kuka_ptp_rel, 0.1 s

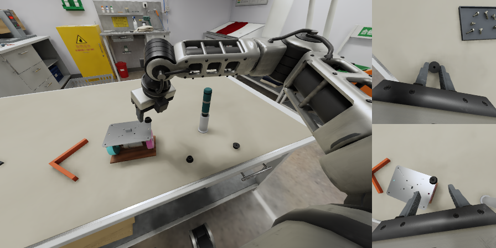R joints 101 30 -92 109 -104 75 59, 480 -39 158, 44 18 -88, 39 -92 0, 70. L joints 106 105 -118 102 -115 57 42, 357 597 19, 38 27 -88, 59 -81 0, 26. Torso joints 293. Base. Head -21 42. Camera 118 -30 413, 70 -26 -67, -35 -94 0

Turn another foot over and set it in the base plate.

R: PTP_REL {A1 0.36, A2 0.30, A3 0.32, A4 0.51, A5 0.42, A6 0.42, A7 0.12}
L: GRIP(0.4)
